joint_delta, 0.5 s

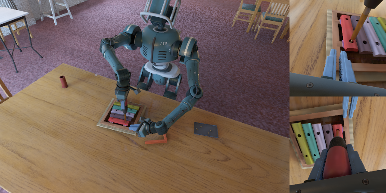R joints 103 1 -103 54 -73 88 -53, 554 8 955, -1 -1 -100, 96 26 -1, 35. L joints 62 27 -73 52 132 -64 90, 582 70 812, 0 -88 -48, -100 0 0, 8. Torso joints 333. Base. Camera 1203 427 1718, -67 -30 -67, -43 90 3

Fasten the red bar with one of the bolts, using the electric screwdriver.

R501501501504500500503465 L500501500501500501500501
